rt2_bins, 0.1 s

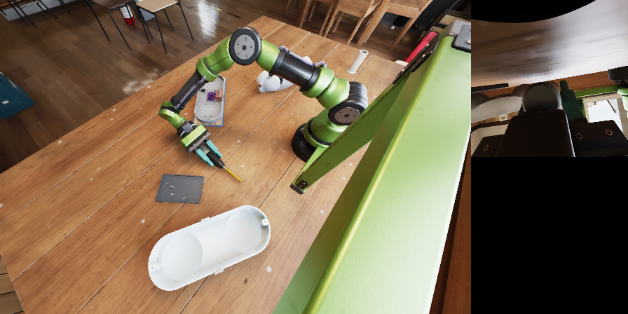R 245 301 29, -88 1 -47, -1 -100 0, 34. Camera 21 451 527, 30 -36 -88, -77 -64 0

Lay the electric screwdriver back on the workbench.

0 128 128 126 128 128 128 254
